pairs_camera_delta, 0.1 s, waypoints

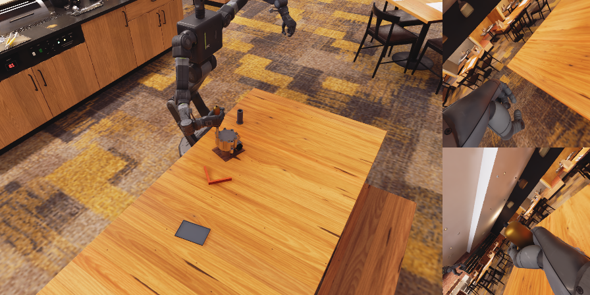R 8 -212 1851, 54 -63 55, 83 30 -47, 0, tips 35 64 102, 20 37 68, 5 37 68, -9 33 63, -22 32 59. L 452 -765 2282, 2 74 67, -59 -54 60, 7, tips 18 -31 106, 18 -63 108, 6 -44 74, -10 -40 66, -21 -39 60. Base. Camera 1383, -2 -74 -67

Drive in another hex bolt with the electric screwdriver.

R: position x=+0 y=+2 z=+2 rotation rx=+0.0 ry=-0.1 rz=+0.1 thumb thumb_x=-1 thumb_y=+2 thumb_z=-1 index index_x=+0 index_y=+7 index_z=-11 middle middle_x=-1 middle_y=+8 middle_z=-11 ring ring_x=-1 ring_y=+10 ring_z=-9 little little_x=-1 little_y=+9 little_z=-13 | L: position x=+1 y=+1 z=+0 rotation rx=+0.2 ry=+0.1 rz=+0.0 grip=-1 thumb thumb_x=+0 thumb_y=+0 thumb_z=-1 index index_x=+0 index_y=+1 index_z=+0 middle middle_x=+0 middle_y=+0 middle_z=+0 ring ring_x=+0 ring_y=+0 ring_z=-1 little little_x=+0 little_y=+0 little_z=+0 | base forward=+0 left=+0 turn_left=+0.0
